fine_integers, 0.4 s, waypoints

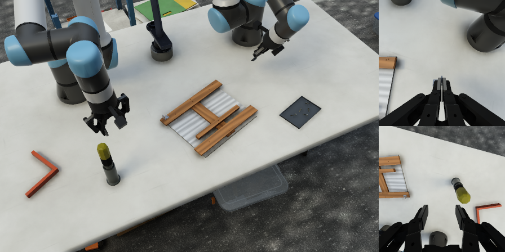R 526 -355 266, -5 8 -100, 25 -96 -9, 54. L 308 306 130, -48 -12 -87, -33 94 5, 1. Camera 1210 -422 1073, -56 26 -78, 43 90 -1
52573,-35525,26550,-30297,-3844,617,5400,30760,30554,12965,4619,-25861,511,143

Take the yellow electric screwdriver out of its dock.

53838,-40343,24604,-31191,-3504,80,5399,31235,21098,11047,3975,-23616,1218,0
